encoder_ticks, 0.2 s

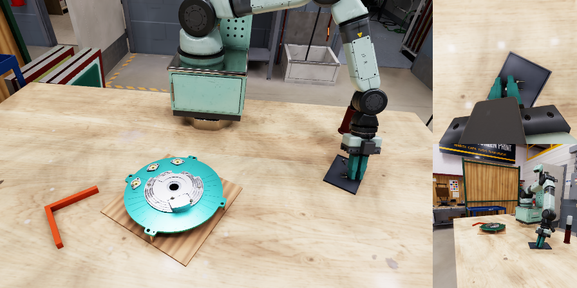R joints -81 68 -17 85 -13 20 80, 278 481 20, 38 4 -93, 12 -99 1, 13. Camera 916 107 600, -78 -6 -62, -11 99 3
1132,2821,1849,3015,1900,2272,2956,13

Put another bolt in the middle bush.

1130,2821,1849,3016,1901,2272,2957,13
